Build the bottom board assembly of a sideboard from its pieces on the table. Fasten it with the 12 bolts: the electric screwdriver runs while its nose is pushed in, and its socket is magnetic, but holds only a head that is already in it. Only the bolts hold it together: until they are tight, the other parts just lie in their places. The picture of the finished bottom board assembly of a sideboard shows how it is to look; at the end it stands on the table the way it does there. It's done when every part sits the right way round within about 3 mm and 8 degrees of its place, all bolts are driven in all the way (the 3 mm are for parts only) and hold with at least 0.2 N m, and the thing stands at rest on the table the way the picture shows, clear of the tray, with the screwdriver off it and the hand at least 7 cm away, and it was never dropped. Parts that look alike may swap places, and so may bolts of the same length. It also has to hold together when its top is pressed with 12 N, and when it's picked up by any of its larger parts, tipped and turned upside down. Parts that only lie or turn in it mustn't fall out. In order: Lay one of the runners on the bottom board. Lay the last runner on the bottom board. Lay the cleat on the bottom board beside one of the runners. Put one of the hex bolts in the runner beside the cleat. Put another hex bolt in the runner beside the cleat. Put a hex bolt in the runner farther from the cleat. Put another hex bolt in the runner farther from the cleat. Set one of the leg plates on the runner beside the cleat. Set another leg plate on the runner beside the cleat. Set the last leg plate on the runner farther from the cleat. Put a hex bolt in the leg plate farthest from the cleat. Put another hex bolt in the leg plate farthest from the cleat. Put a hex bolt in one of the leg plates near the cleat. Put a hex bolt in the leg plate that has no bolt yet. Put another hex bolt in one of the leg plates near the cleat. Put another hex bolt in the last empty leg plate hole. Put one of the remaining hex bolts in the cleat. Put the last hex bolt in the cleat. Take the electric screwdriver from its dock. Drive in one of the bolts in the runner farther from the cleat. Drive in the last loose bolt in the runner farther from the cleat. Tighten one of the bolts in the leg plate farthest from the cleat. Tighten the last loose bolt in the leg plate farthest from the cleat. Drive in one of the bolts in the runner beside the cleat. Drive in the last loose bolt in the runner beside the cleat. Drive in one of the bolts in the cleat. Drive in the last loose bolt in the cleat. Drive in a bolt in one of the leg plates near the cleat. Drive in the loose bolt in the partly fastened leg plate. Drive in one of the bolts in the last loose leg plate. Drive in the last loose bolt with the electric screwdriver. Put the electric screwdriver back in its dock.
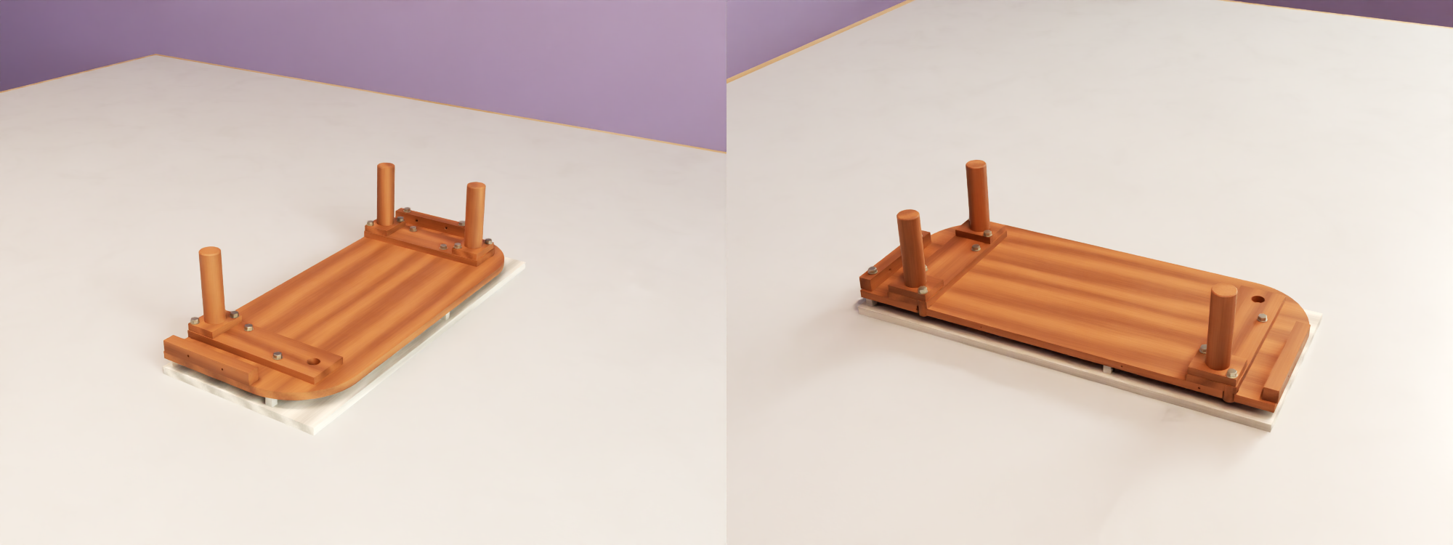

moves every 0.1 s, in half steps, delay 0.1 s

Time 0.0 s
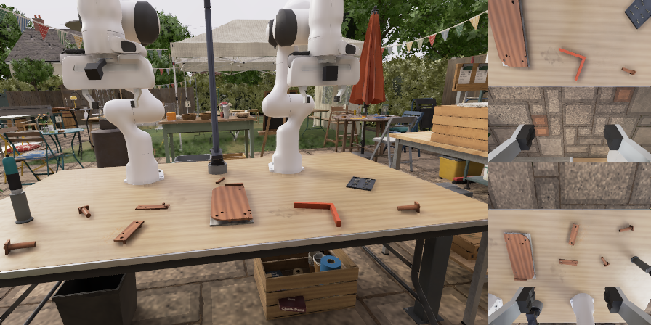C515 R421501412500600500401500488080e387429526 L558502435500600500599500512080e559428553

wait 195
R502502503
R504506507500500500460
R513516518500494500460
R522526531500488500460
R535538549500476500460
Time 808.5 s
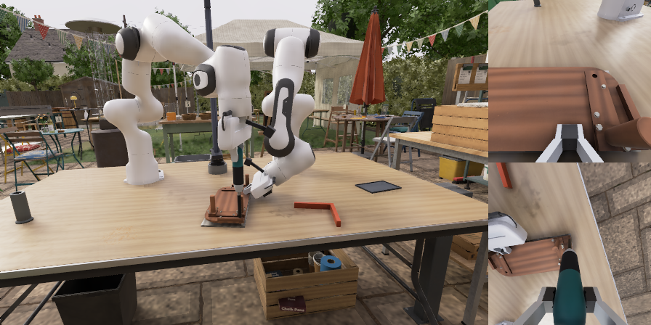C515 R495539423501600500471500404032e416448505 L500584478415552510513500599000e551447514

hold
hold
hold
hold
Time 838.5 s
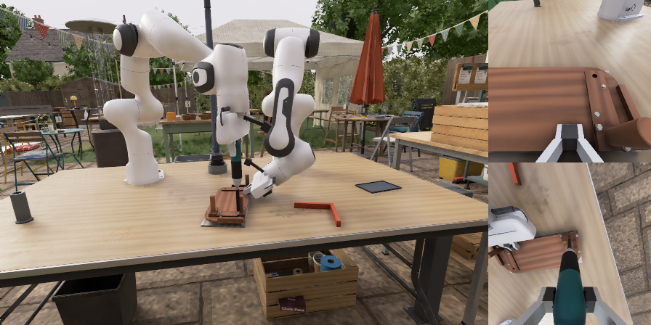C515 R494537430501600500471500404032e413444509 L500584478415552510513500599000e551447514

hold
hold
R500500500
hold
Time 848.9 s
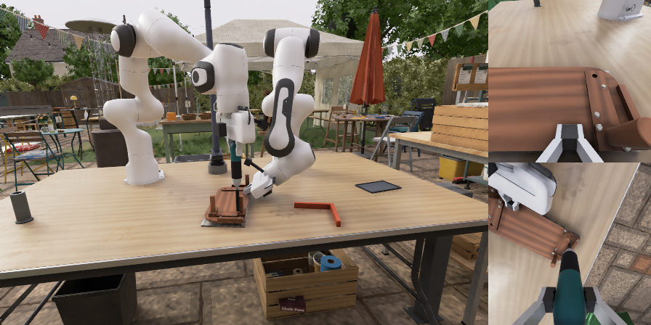C515 R494537430501600500539500408032e412444507 L500584478415552510513500599000e551447514

hold
hold
R500502500500498500500
hold
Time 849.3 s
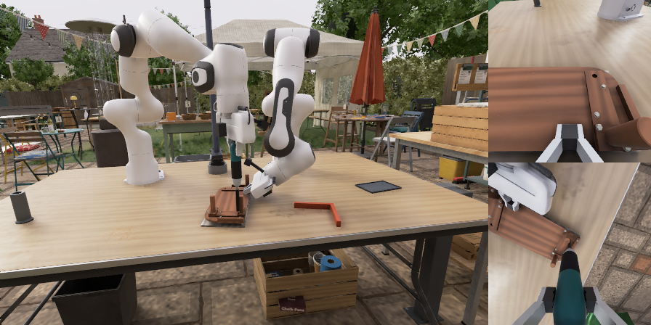C515 R494537430501600500539500408032e412444507 L500584478415552510513500599000e551447514

R500502500500500500500
hold
hold
hold
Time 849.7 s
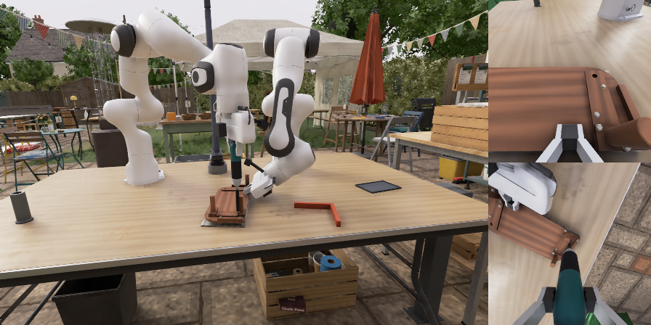C515 R494537430501600500539500408032e412444507 L500584478415552510513500599000e551447514

hold
hold
R499500498
hold
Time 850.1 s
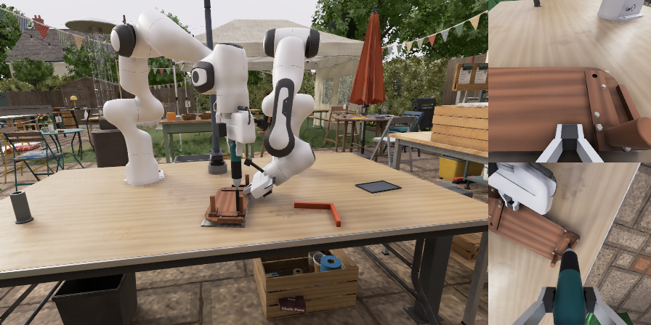C515 R494537430501600500539500408032e412444507 L500584478415552510513500599000e551447514

R499498498
R500496500
R500490500
R499480498500502500500
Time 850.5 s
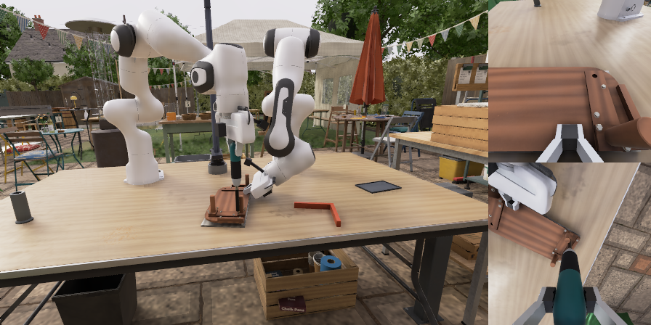C515 R494537430501600501539500408032e412444507 L500584478415552510513500599000e551447514

R496468497500508500500
R495458496500516500500
R498452497500524500500
R499450498500532500500
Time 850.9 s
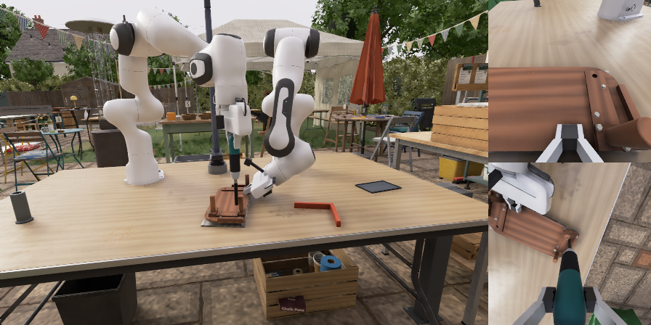C515 R493530429501600501531500405032e411443508 L500584478415552510513500599000e551447514

R500458500500534500500
R499466498500530500500
R499482498500522500500
R502496499500512500500
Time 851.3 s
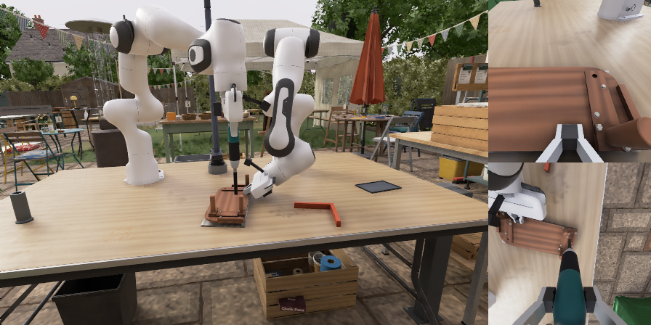C515 R493522429501600500509500400032e410441511 L500584478415552510513500599000e551447514

hold
R502502499
hold
R500500500
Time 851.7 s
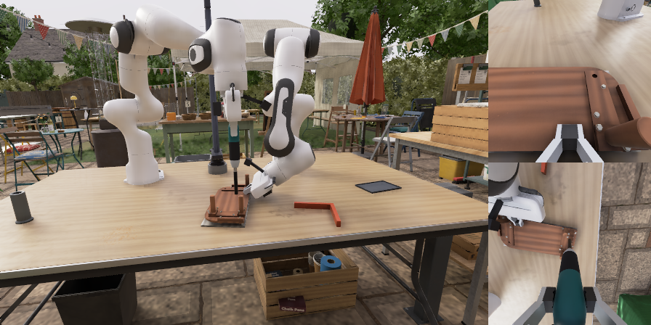C515 R493522429501600500506500400032e410441511 L500584478415552510513500599000e551447514

hold
hold
hold
hold
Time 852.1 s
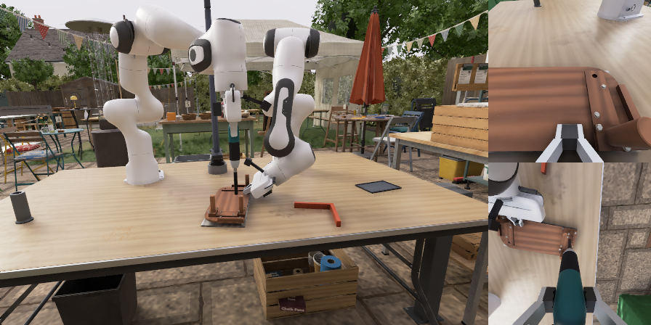C515 R493523429501600500506500400032e410441511 L500584478415552510513500599000e551447514

hold
hold
hold
hold
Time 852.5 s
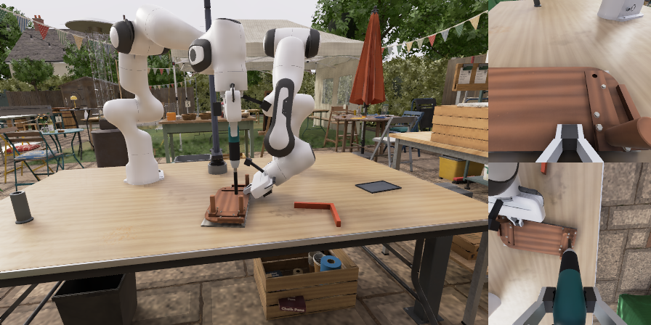C515 R493522429501600500506500400032e410441511 L500584478415552510513500599000e551447514

hold
hold
hold
hold
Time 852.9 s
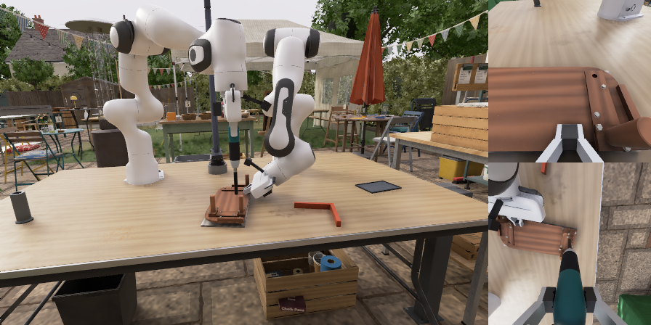C515 R493522429501600500506500400032e410441511 L500584478415552510513500599000e551447514

R500504500
R500508500
R498512501
R500510500
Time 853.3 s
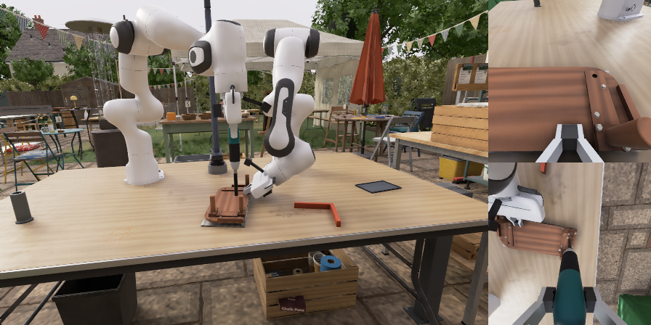C515 R493524429501600500506500400032e410441510 L500584478415552510513500599000e551447514

R500510500
R500510500
R500510500
R500512500
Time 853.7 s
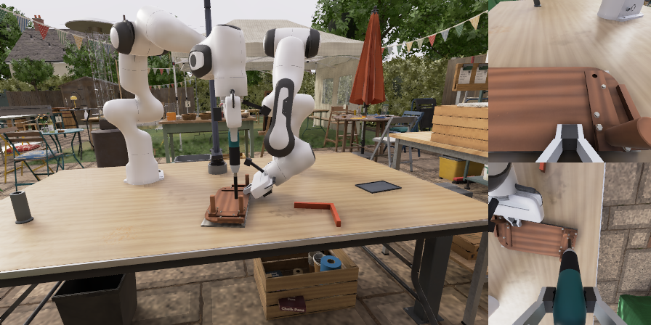C515 R493526429501600500506500400032e410442510 L500584478415552510513500599000e551447514

R500512500
R500512500
R500510500
R500510500
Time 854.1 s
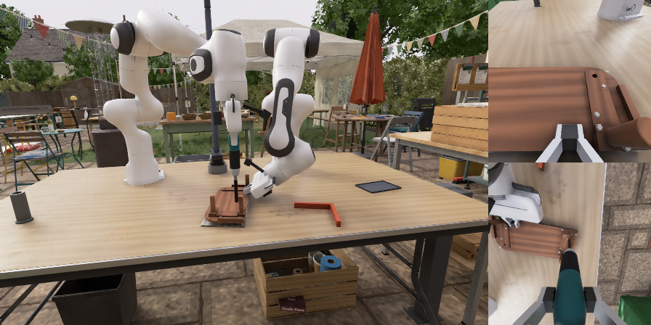C515 R493529429501600500506500400032e411442509 L500584478415552510513500599000e551447514

R500510500
R502510499
R503512501
R503510501
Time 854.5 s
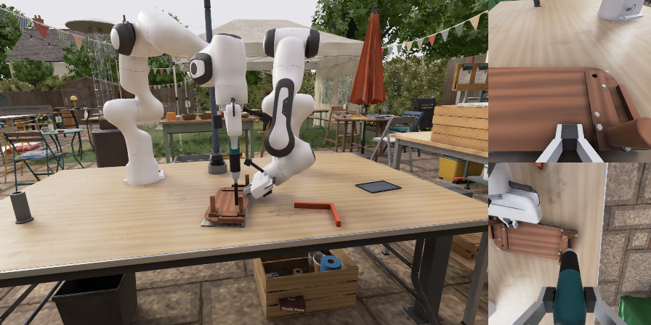C515 R493531429501600500506500400032e411443509 L500584478415552510513500599000e551447514

R501510502
R501510502
R504510503
R504510503
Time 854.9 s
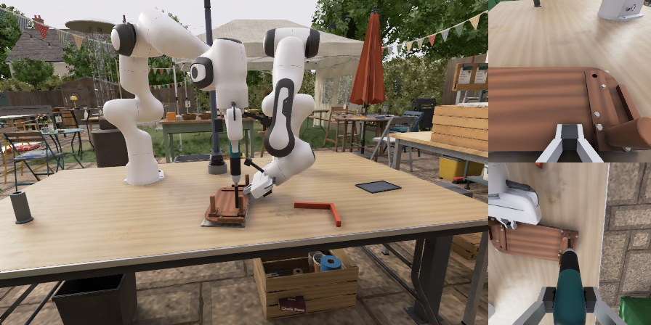C515 R494534429501600500506500400032e412443508 L500584478415552510513500599000e551447514

R504508503
R501506502
R503502501
R503502501
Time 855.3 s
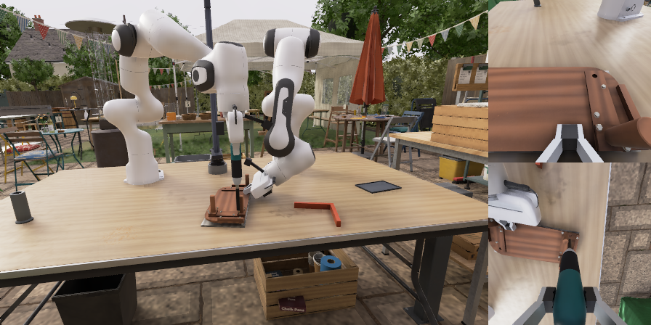C515 R494536430501600500506500400032e412444508 L500584478415552510513500599000e551447514

hold
hold
R497500499
R496500500
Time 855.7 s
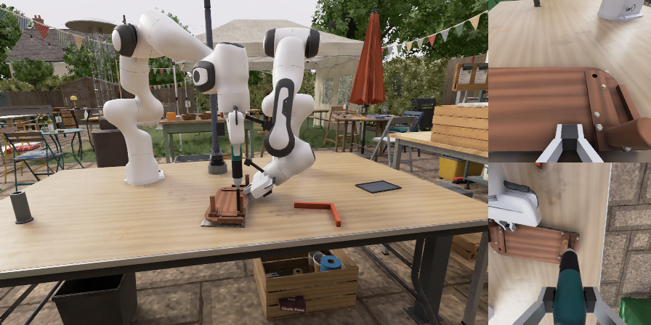C515 R495536430501600500506500400032e413444508 L500584478415552510513500599000e551447514

hold
hold
hold
R503500498
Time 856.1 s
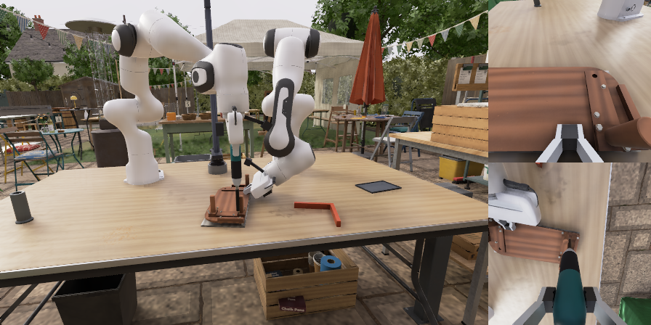C515 R494536430501600500506500400032e412444508 L500584478415552510513500599000e551447514

hold
R503500501
hold
R499498503
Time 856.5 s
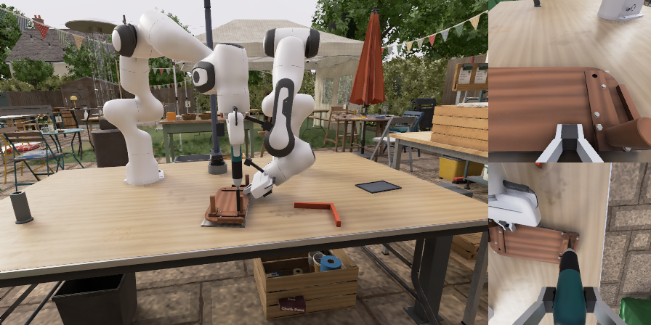C515 R495537430501600500506500400032e413444507 L500584478415552510513500599000e551447514

R498498501
R496498500
hold
hold
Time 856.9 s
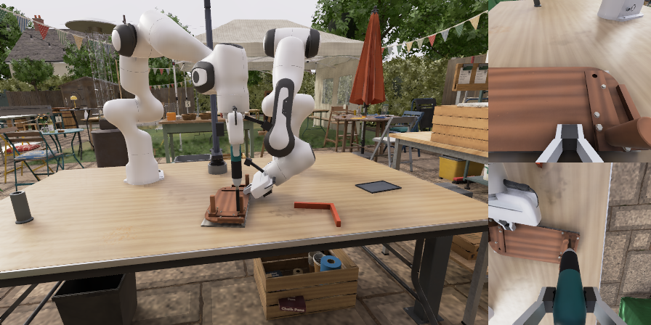C515 R494537430501600500506500400032e412444508 L500584478415552510513500599000e551447514

hold
R500500500
R500502500
hold
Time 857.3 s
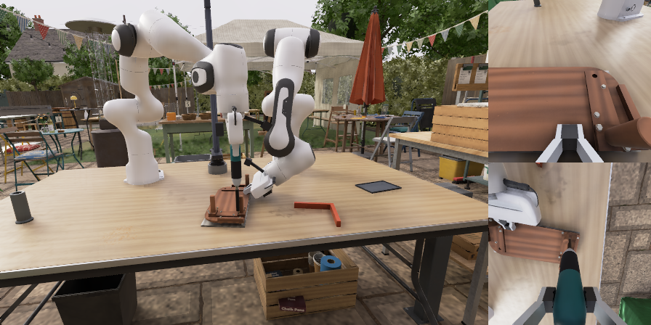C515 R494537430501600500506500400032e412444508 L500584478415552510513500599000e551447514

hold
hold
hold
hold
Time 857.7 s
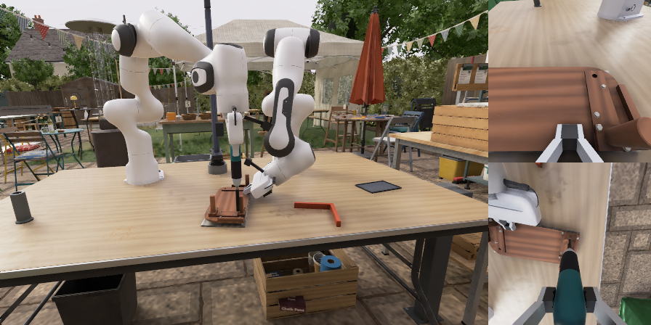C515 R494537430502600500506500400032e412444508 L500584478415552510513500599000e551447514

hold
hold
hold
hold
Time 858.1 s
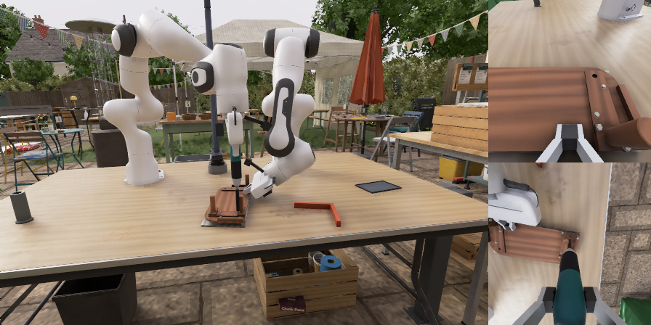C515 R494537430502600500506500400032e412444508 L500584478415552510513500599000e551447514

hold
hold
hold
R500500500
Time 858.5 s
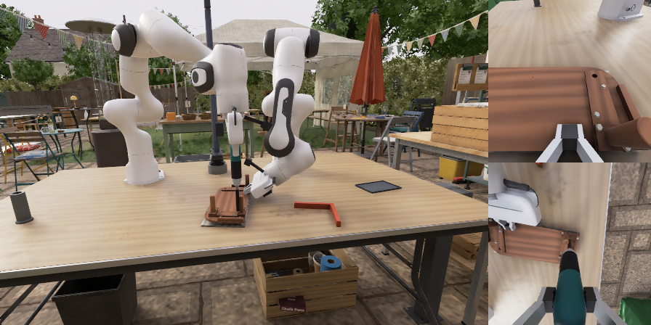C515 R494537430502600500506500400032e412444508 L500584478415552510513500599000e551447514

hold
R503498501500502500500
R503496501500506500500
R500496500500516500500
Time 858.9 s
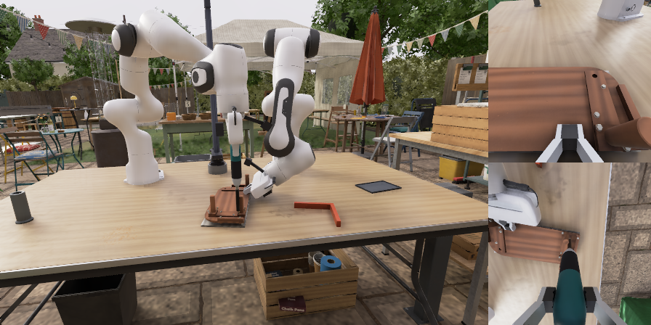C515 R494537430502600500505500400032e412444508 L500584478415552510513500599000e551447514

R499496498500528500500
R500496500500534500500
R502498499500532500500
R500498500500528500500
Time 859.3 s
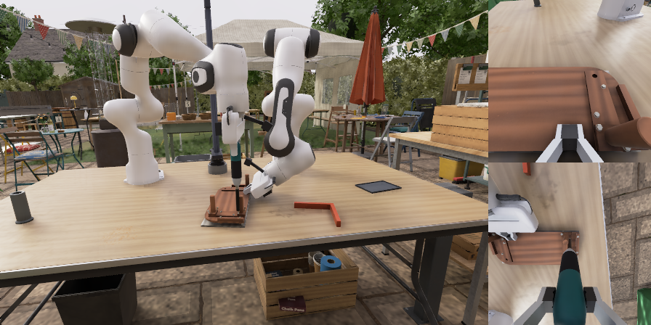C515 R494536430501600500485500401032e413444508 L500584478415552510513500599000e551447514

R500500500500524500500
R500500500
R499502498
R499500498500500500500
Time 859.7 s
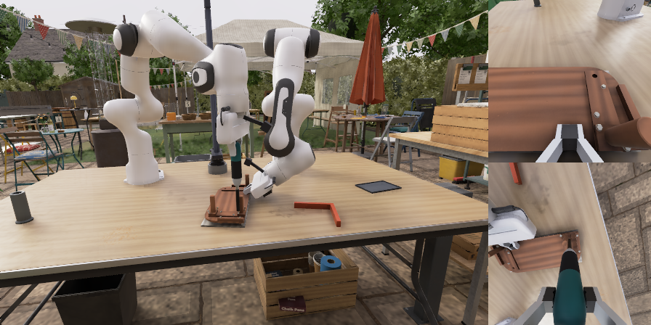C515 R494537430501600500471500404032e413444509 L500584478415552510513500599000e551447514

hold
R500502500
hold
hold
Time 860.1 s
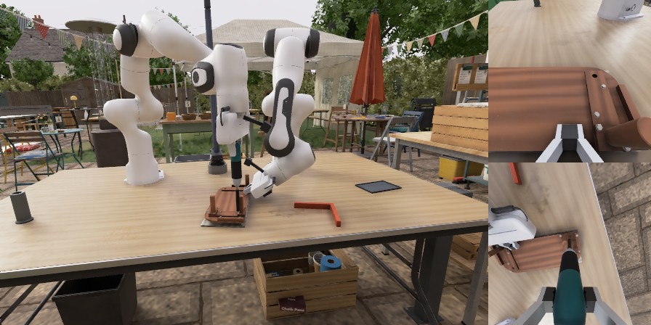C515 R494537430501600500471500404032e413444509 L500584478415552510513500599000e551447514

hold
hold
hold
hold
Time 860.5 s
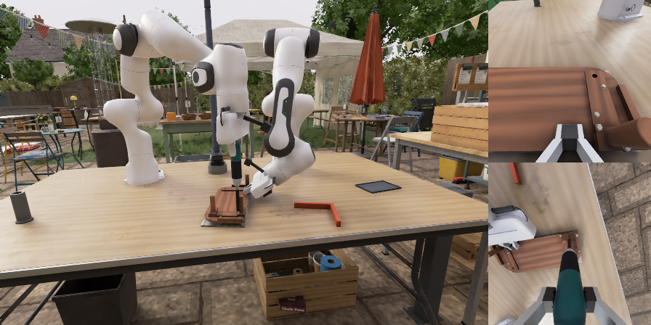C515 R494537430501600500471500404032e413444509 L500584478415552510513500599000e551447514

hold
hold
hold
hold
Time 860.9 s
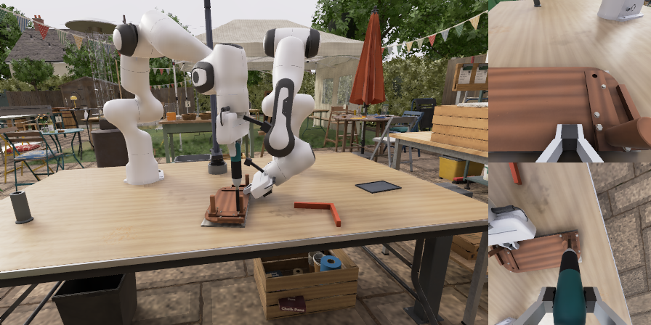C515 R494537430502600500471500404032e413444509 L500584478415552510513500599000e551447514

hold
hold
hold
hold
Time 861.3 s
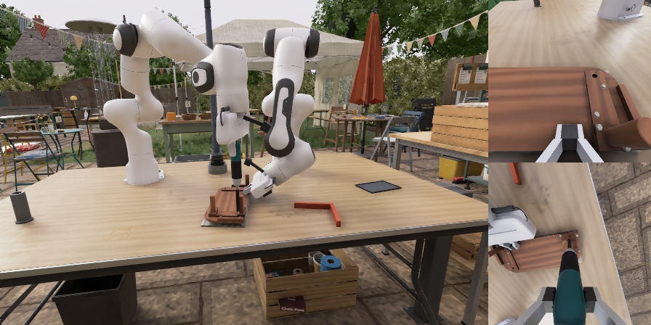C515 R494537430502600500471500404032e413444509 L500584478415552510513500599000e551447514

R500500500
R500500500500498500500
R500498500500494500500
R500498500500484500500
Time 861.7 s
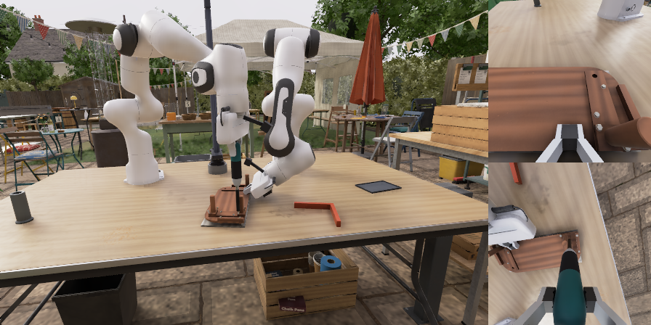C515 R494537430502600500472500404032e413444509 L500584478415552510513500599000e551447514

R503498501500472500500
R502498499500466500500
R500498500500464500500
R499498498500464500500
